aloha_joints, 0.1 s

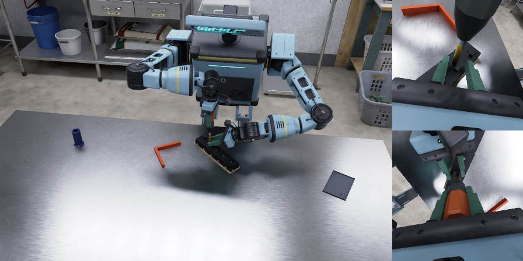R joints 124 24 -90 123 95 -89 18, 370 -52 171, 1 0 -100, 99 -17 1, 33. L joints 86 37 -87 114 96 -32 136, 367 -41 53, -14 -85 -50, -99 17 0, 33. Torso joints 383. Base. Camera 1673 74 1133, -78 -11 -61, -14 99 0
[1.496, 0.646, -1.526, 1.988, 1.674, -0.563, 2.377, 0.30, 2.166, 0.423, -1.578, 2.138, 1.654, -1.548, 0.312, 0.30, 0.383, 0.000, 0.000, 0.000]

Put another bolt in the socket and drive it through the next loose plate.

[1.496, 0.646, -1.526, 1.988, 1.674, -0.563, 2.378, 0.30, 2.165, 0.425, -1.579, 2.141, 1.652, -1.548, 0.313, 0.00, 0.383, 0.000, 0.000, 0.000]
